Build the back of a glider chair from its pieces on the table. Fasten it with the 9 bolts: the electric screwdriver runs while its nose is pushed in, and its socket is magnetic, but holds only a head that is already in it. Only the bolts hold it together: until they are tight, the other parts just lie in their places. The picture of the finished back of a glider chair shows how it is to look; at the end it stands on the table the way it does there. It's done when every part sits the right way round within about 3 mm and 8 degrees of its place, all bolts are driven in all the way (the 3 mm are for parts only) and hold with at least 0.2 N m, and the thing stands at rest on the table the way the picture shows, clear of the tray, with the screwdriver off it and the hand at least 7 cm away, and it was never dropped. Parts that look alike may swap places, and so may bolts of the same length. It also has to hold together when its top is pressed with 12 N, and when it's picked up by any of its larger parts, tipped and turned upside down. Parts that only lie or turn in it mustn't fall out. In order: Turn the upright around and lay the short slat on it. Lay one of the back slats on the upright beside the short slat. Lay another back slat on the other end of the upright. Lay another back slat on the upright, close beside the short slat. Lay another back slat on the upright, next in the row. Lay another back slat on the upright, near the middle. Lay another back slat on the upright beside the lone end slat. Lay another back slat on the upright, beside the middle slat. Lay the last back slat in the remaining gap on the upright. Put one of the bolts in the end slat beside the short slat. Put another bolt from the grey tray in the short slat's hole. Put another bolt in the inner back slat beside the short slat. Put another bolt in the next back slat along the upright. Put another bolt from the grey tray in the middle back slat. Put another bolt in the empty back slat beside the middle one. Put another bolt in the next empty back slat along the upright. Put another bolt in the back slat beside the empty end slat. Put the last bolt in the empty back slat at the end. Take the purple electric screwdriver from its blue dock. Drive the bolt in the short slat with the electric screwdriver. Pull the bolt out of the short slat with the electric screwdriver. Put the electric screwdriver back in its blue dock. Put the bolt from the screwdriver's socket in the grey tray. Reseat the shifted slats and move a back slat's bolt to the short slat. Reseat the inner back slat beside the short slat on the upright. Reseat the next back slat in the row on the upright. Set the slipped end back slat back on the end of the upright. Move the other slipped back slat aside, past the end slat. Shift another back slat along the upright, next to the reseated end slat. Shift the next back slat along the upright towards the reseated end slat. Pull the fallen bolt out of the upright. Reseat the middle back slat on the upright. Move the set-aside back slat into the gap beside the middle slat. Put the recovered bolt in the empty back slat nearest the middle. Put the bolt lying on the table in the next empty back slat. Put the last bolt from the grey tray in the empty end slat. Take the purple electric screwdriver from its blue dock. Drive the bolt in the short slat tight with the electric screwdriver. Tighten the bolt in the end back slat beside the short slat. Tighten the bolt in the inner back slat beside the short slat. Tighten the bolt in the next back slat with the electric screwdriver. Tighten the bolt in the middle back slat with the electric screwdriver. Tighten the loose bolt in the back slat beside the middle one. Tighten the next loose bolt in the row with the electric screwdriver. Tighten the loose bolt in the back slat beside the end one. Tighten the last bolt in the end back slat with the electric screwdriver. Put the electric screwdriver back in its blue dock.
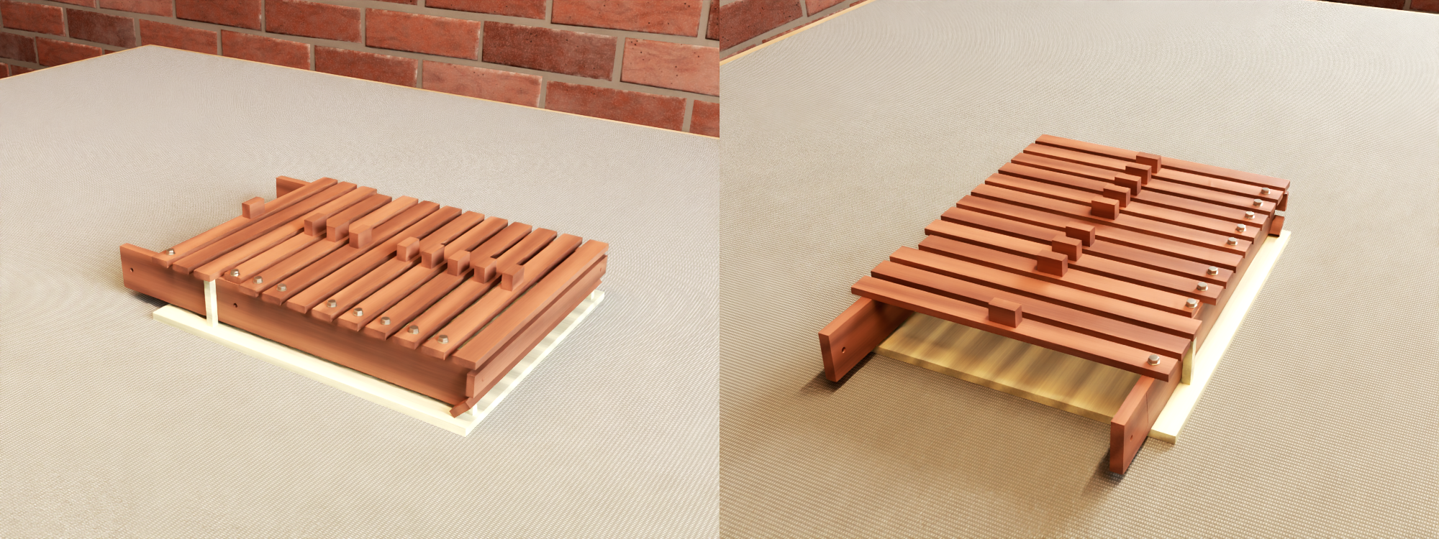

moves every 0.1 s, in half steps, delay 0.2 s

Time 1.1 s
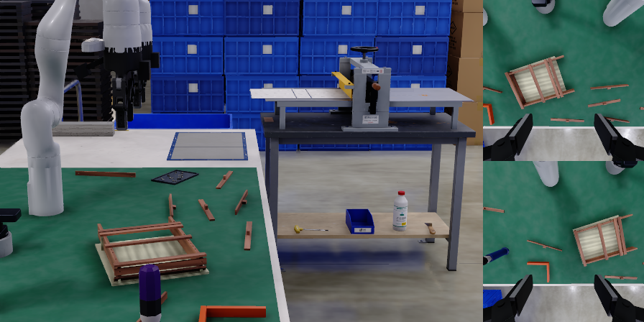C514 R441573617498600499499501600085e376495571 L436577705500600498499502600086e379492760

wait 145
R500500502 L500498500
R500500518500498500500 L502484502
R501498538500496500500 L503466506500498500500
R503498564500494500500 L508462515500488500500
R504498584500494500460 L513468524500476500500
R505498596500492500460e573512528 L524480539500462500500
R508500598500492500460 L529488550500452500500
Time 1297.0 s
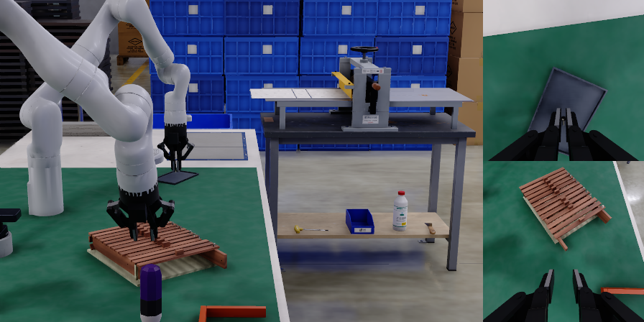C514 R450626604498586552600501502028e390512542 L445658860498600500599502489006e414522815

hold
hold
hold
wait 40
L500488498
L502468498
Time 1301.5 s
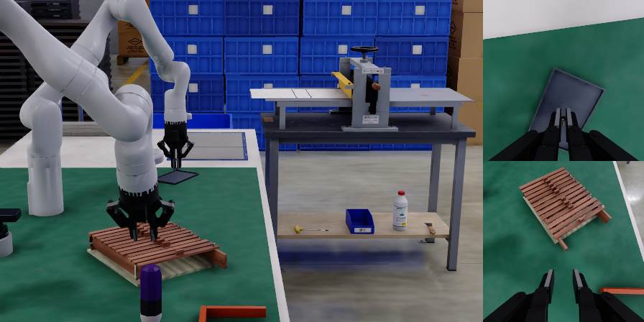C514 R450626604498586552600501502028e390512542 L445656860498600500599502489006e413521815

L511462476494516501500
L520474441484538502500
L524484410478554501500
L522484400476560499500
L520484394473560498500
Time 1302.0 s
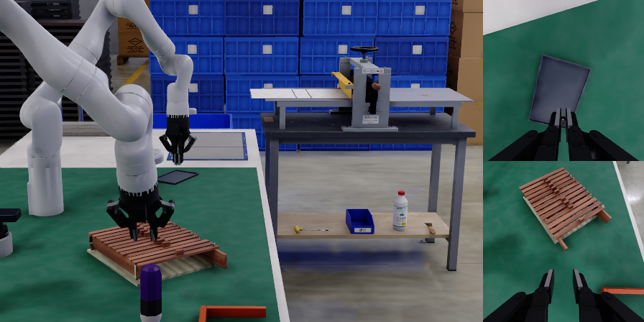C514 R450626604498586552600501502028e390512542 L448650851497600493596501471006e411518813

L517484391471558496500
L515480391471558492500
L515482387468558490500
L513484387468556488500
L509486388468554484500e495512521
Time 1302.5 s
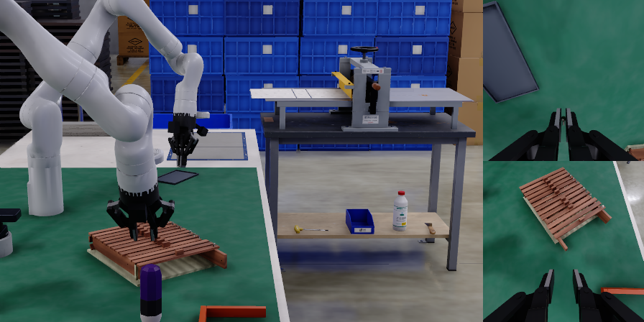C514 R450626604498586552600501502028e390512542 L452645823492596473566484426006e409517813

L505484388467554482500
L503484389467552480500
L502484387467552478500
L501486391464550475500
L499490389464548473500
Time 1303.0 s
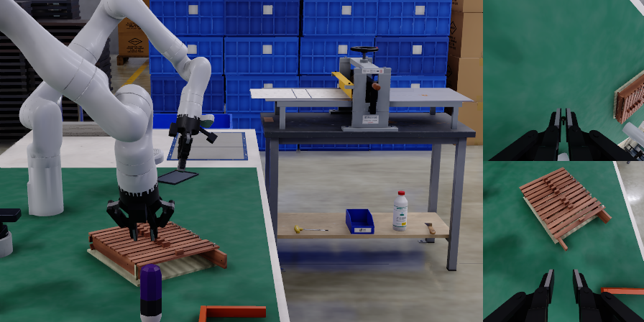C514 R450626604498586552600501502028e390512542 L454640793487587452518454413006e409519816

L499492393464546473500
L500494395463544469500
L494496402463542467500e515554546
L495496406461540465500
L493498406461538463500
